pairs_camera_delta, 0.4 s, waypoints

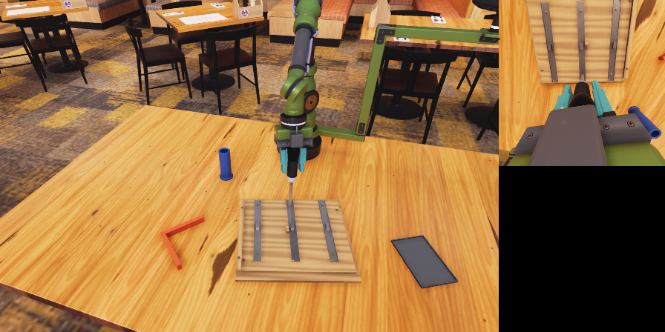R 120 4 907, 4 90 44, -99 9 -9, 39. Camera 720, -2 -80 -60

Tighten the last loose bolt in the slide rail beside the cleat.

position x=-4 y=-6 z=-5 rotation rx=+0.1 ry=+0.5 rz=+0.4 grip=-10
